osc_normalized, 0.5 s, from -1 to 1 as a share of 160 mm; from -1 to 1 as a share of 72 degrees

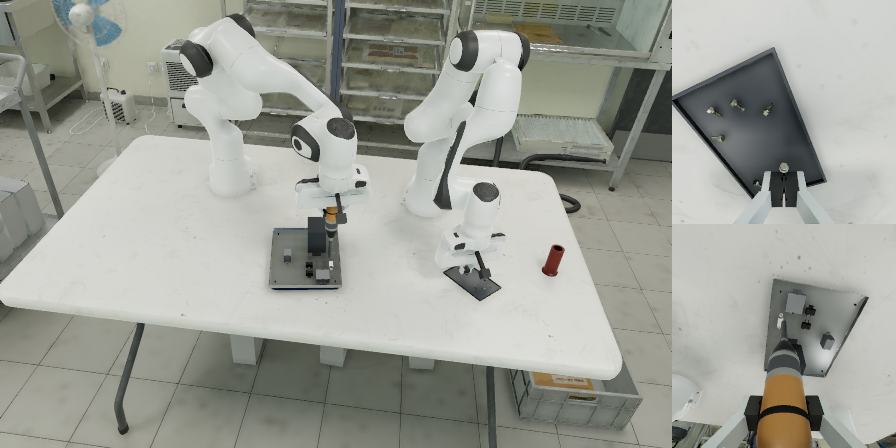R 484 67 238, -16 -6 -99, 33 -94 1, 35. L 434 468 41, -1 -1 -100, 36 -93 0, 2. Camera 1648 196 1075, -80 -8 -60, -13 99 4

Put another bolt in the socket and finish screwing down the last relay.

[0.000, -0.002, 0.000, 0.000, 0.000, 0.000, 1.00, 0.169, -0.265, 0.044, 0.003, 0.004, 0.682, 1.00]
